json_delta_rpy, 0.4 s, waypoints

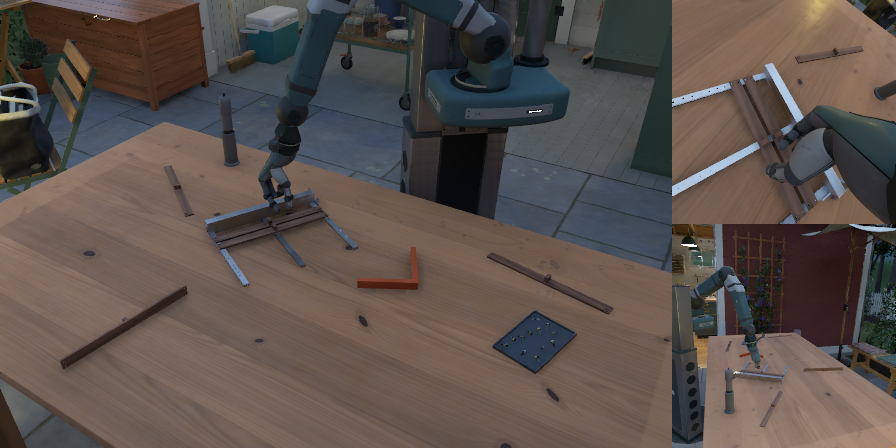R 135 -489 68, 44 24 -87, -55 -69 -47, 14, tips 15 26 124, 15 67 125, 6 43 74. Base. Camera 1445 -498 880, -83 9 -55, 11 99 -1

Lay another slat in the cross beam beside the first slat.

{"arm": {"position": {"x": 2.2, "y": -2.7, "z": 2.0}, "rotation": {"roll": 10.9, "pitch": 0.0, "yaw": -23.8}, "thumb": {"thumb_x": -0.2, "thumb_y": 0.1, "thumb_z": 0.0}, "index": {"index_x": -0.1, "index_y": 0.0, "index_z": 0.0}, "middle": {"middle_x": 0.0, "middle_y": 0.0, "middle_z": -0.1}}, "base": {"forward": 0.3, "left": 0.0, "turn_left": 0.0}}
